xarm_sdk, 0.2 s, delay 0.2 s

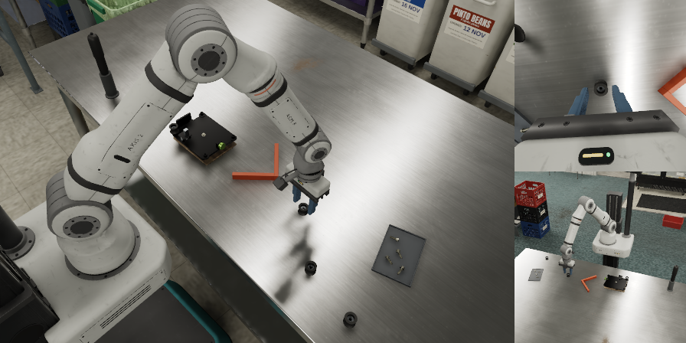R 509 -218 38, 0 0 -100, 9 100 0, 44. Base. Camera -43 -594 923, 47 46 -75, 70 -72 -1
arm.set_servo_cartesian([508.9, -217.9, 38.1, -179.8, -0.2, 175.1])
arm.set_gripper_position(337)
base.move(0.0, 0.0, 0.0)

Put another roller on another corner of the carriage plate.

arm.set_servo_cartesian([509.2, -218.0, 16.0, -179.8, -0.1, 175.1])
base.move(0.3, 0.0, 0.0)
